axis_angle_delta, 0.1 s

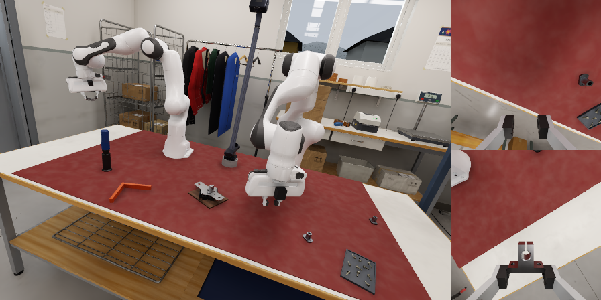R 197 -887 297, 11 34 -93, 85 -52 -9, 41. L 571 309 160, 0 0 -100, -49 87 1, 28. Camera 1262 304 576, -90 -25 -35, -31 94 13

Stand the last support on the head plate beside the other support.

right position: 5.3 -0.3 0.3; rotation: 0.80 0.35 0.48 3.1; gripper: 3.1
left position: 0.0 0.0 0.0
